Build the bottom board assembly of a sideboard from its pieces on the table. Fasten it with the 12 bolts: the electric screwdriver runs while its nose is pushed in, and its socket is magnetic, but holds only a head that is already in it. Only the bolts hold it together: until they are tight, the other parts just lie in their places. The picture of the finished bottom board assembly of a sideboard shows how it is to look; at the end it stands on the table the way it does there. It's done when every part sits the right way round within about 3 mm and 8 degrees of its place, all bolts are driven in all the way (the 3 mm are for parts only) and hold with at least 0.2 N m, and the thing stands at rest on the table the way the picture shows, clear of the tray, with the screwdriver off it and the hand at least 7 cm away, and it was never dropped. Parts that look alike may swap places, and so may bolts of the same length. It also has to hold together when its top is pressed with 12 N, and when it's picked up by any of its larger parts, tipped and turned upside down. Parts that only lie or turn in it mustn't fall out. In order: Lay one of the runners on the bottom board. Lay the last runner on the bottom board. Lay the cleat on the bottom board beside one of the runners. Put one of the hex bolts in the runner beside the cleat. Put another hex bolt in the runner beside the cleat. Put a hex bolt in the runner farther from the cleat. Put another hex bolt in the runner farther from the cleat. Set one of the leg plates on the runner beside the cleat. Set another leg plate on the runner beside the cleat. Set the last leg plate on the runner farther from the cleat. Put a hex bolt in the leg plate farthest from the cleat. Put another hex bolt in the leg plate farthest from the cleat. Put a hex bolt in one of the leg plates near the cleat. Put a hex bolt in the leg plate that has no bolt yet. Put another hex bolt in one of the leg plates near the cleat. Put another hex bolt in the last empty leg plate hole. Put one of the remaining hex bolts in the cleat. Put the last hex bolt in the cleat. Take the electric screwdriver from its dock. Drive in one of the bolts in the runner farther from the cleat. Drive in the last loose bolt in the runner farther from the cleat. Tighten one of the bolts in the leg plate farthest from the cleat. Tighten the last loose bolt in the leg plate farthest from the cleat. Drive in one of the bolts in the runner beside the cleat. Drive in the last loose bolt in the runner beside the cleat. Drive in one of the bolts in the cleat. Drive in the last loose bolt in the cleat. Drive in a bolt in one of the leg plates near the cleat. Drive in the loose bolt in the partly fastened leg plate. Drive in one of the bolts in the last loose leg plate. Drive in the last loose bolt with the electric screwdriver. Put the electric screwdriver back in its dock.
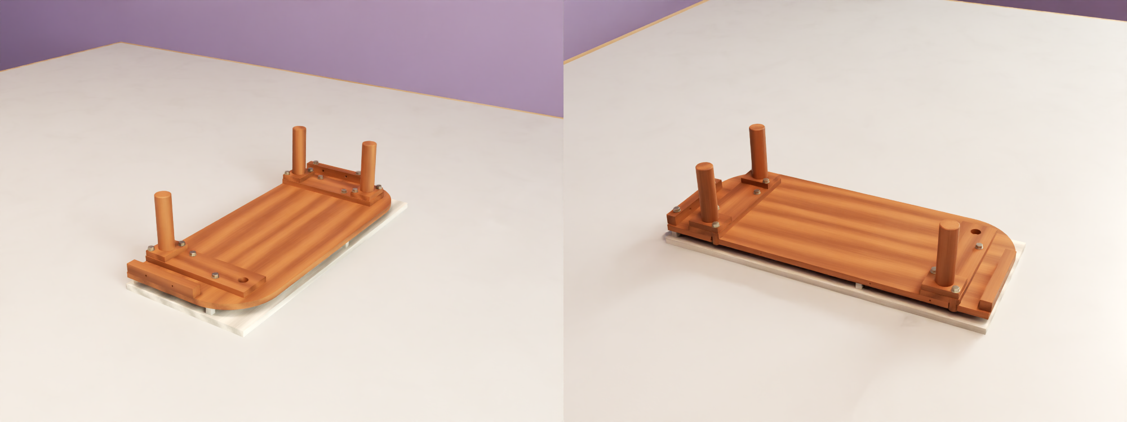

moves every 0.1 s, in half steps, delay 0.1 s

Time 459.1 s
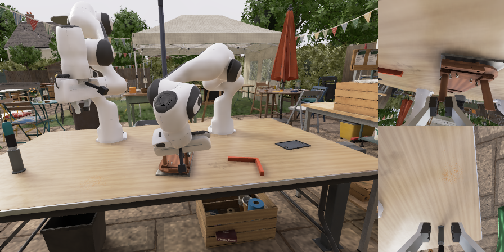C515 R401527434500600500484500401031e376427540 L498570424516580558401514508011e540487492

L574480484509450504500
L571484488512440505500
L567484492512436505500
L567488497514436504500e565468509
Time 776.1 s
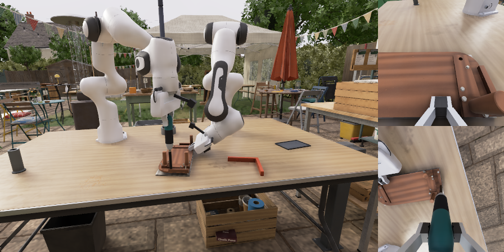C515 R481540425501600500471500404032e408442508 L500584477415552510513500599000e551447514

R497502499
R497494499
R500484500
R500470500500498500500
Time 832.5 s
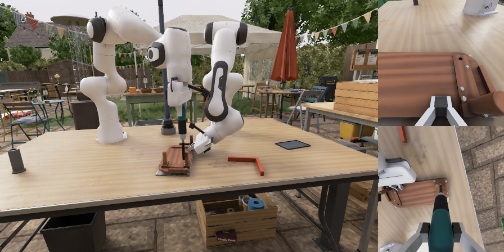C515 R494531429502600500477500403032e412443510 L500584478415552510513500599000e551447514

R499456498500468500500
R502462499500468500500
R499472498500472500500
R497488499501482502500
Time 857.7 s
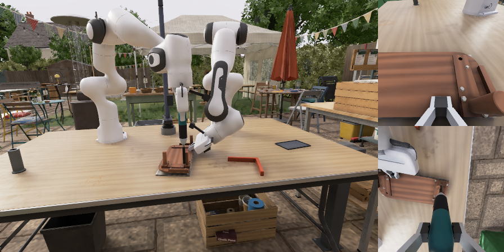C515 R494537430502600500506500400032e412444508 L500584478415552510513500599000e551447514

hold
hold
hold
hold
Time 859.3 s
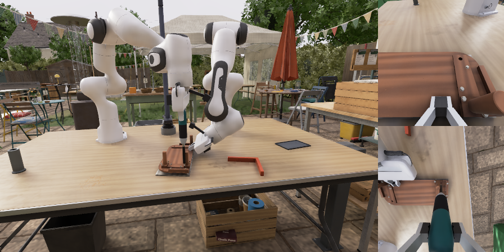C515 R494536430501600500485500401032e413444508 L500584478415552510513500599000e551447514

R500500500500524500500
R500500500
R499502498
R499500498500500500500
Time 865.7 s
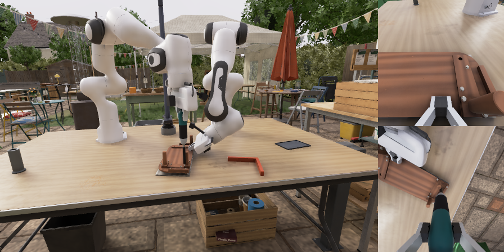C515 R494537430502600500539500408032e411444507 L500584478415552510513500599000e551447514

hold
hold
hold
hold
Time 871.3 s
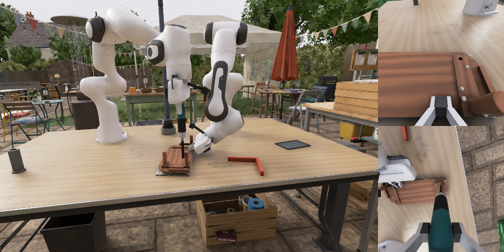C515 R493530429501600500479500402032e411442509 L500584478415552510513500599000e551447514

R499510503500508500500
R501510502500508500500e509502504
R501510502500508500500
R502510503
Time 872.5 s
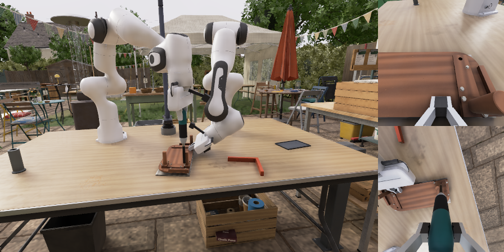C515 R494536430501600499471500404032e413444509 L500584478415552510513500599000e551447514

R500498496
R502498495
hold
R503500501
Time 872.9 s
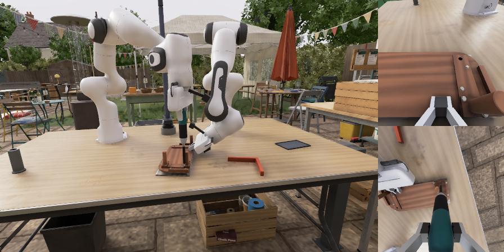C515 R494536430501600499471500404032e413444509 L500584478415552510513500599000e551447514

hold
R499502503
hold
R498500501
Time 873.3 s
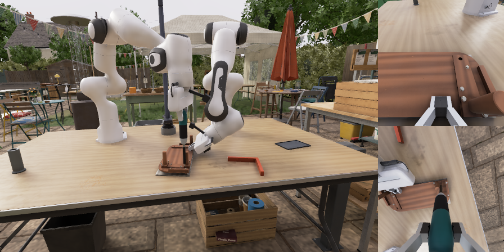C515 R494537430501600499471500404032e414444509 L500584478415552510513500599000e551447514

hold
hold
R499500498
hold
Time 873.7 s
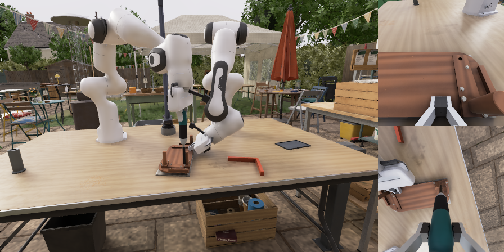C515 R494537430501600500471500404032e413444509 L500584478415552510513500599000e551447514

hold
R500502500
hold
hold
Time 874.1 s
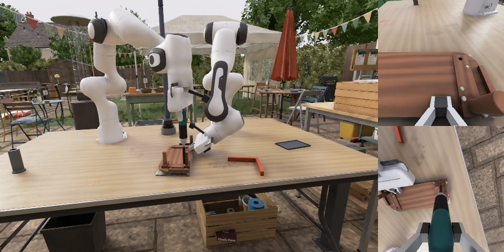C515 R494537430502600500471500404032e413444509 L500584478415552510513500599000e551447514

hold
hold
hold
hold
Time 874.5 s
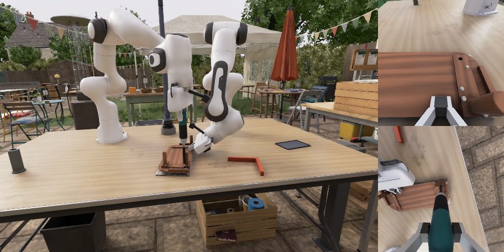C515 R494537430502600500471500404032e413444509 L500584478415552510513500599000e551447514

hold
hold
hold
hold
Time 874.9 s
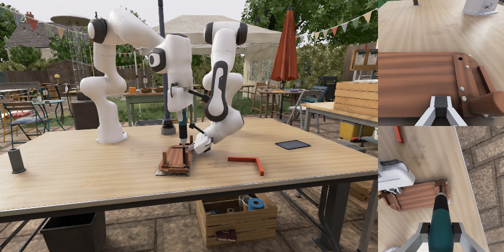C515 R494537430502600500471500404032e413444509 L500584478415552510513500599000e551447514

hold
hold
hold
R500500500
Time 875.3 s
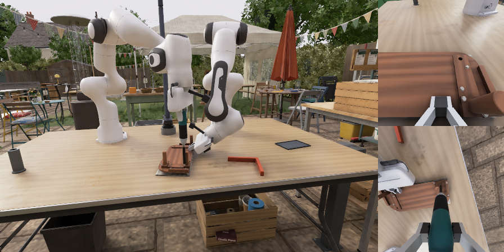C515 R494537430502600500471500404032e413444509 L500584478415552510513500599000e551447514

R500498500
R500498500500496500500
R502498499500484500500
R502498499500472500500
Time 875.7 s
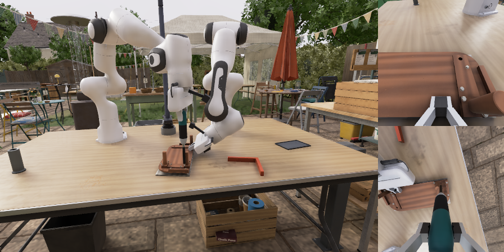C515 R494537430502600500474500404032e413444509 L500584478415552510513500599000e551447514

R500498500500466500500
R499496498500464500500
R500496500500464500500
R502498499500464500500
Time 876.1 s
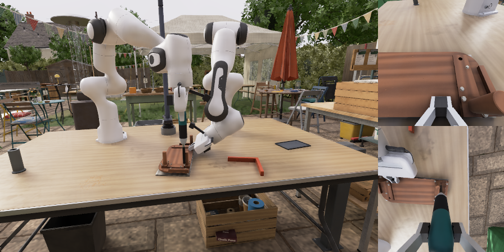C515 R494536430501600500499500400032e413444508 L500584478415552510513500599000e551447514

R500500500500464500500
R499498498500464500500
R500498500500464500500
R500498500500466500500
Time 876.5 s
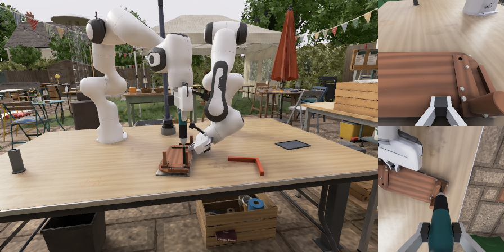C515 R494536430501600500525500403032e412444507 L500584478415552510513500599000e551447514

R498500501500476500500
R497500499
hold
R500500500
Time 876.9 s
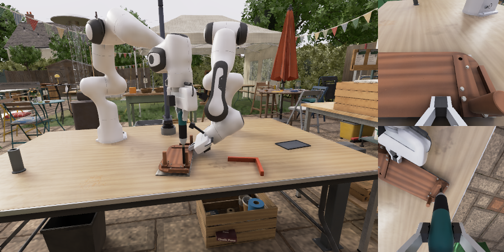C515 R494537430501600500539500408032e412444507 L500584478415552510513500599000e551447514

R500502500500500500500
hold
hold
hold
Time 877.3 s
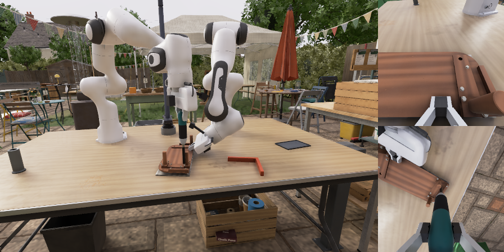C515 R494537430501600500539500408032e412444507 L500584478415552510513500599000e551447514

hold
hold
hold
hold
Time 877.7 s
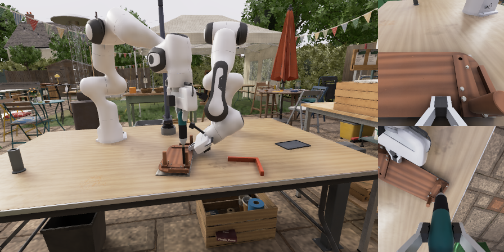C515 R494537430501600500539500408032e412444507 L500584478415552510513500599000e551447514

hold
hold
hold
hold
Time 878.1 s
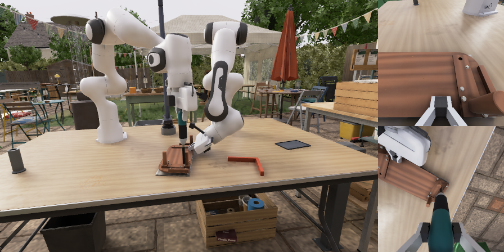C515 R494537430501600500539500408032e412444507 L500584478415552510513500599000e551447514

hold
hold
hold
hold
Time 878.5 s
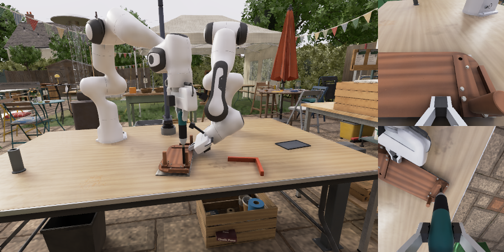C515 R494537430501600500539500408032e412444507 L500584478415552510513500599000e551447514

R500500500
hold
R500498500500504500500
R500498500500514500500
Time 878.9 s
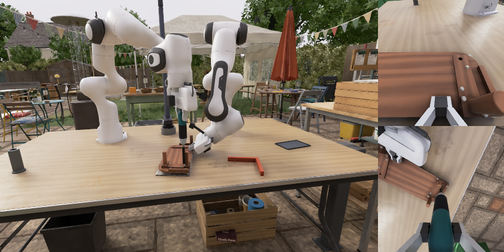C515 R494537430501600500539500408032e412444507 L500584478415552510513500599000e551447514

R500498500500528500500
R500498500500536500500
R500498500500536500500
R500498500500536500500
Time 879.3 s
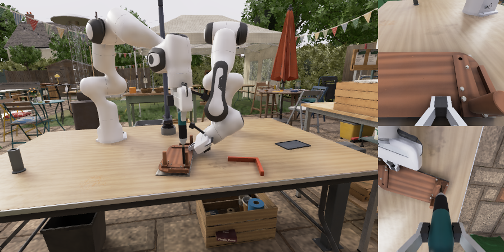C515 R494537430501600500519500402032e412444507 L500584478415552510513500599000e551447514

R502498499500538500500
R503498501500538500500
R503498501500536500500
R500498500500534500500
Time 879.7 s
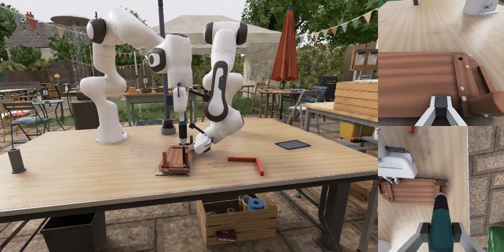C515 R494537430501600500491500400032e413444508 L500584478415552510513500599000e551447514

R500498500500532500500
R501498502500522500500
R503498501500510500500
R500500500
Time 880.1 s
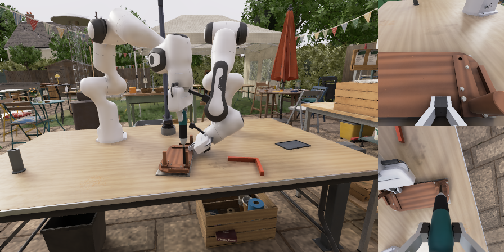C515 R494537430502600500472500404032e413444509 L500584478415552510513500599000e551447514

hold
hold
R499500498
hold
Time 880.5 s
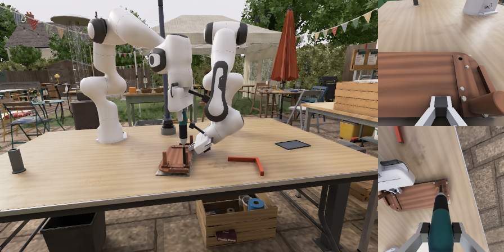C515 R494537430502600499471500404032e413444509 L500584478415552510513500599000e551447514

hold
hold
hold
hold
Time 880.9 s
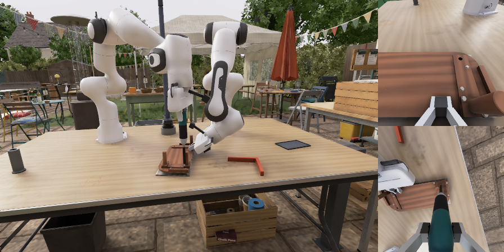C515 R494537430502600500471500404032e413444509 L500584478415552510513500599000e551447514

hold
hold
hold
hold
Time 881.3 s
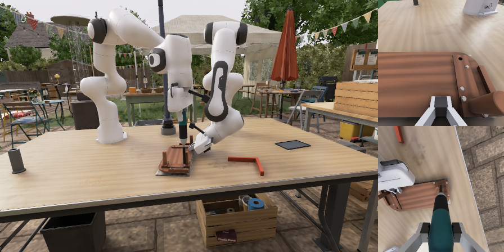C515 R494537430502600500471500404032e413444509 L500584478415552510513500599000e551447514

hold
hold
hold
R503496501
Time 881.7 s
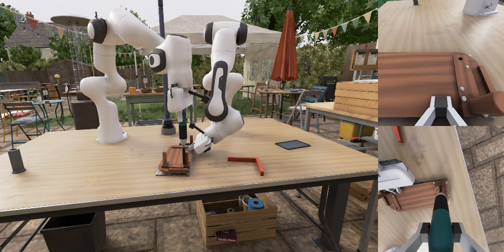C515 R494537430501600500471500404032e413444509 L500584478415552510513500599000e551447514

R502496499
R499496498
hold
R497494499500502500500
